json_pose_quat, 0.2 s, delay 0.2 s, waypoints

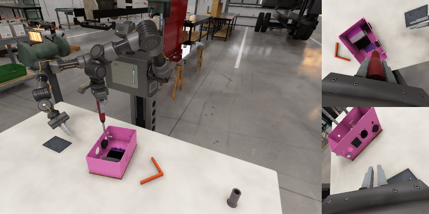R 540 -134 105, 1 75 -66, 93 -25 -26, 12. L 489 103 322, 1 0 -100, -51 -86 0, 35. Base. Camera 1080 709 838, -78 -35 -53, -43 90 4
{"right": {"position": [0.540, -0.134, 0.105], "rotation": [0.334, -0.753, -0.515, -0.237], "gripper": 0.012}, "left": {"position": [0.489, 0.103, 0.322], "rotation": [0.001, 0.965, -0.262, 0.004], "gripper": 0.035}, "base": [0.000, 0.000, 0.000]}

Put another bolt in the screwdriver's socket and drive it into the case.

{"right": {"position": [0.577, -0.192, 0.069], "rotation": [0.125, -0.898, -0.416, -0.064]}, "left": {"position": [0.481, 0.185, 0.311], "rotation": [0.003, 0.965, -0.261, 0.001], "gripper": 0.022}, "base": [0.000, 0.000, -0.001]}
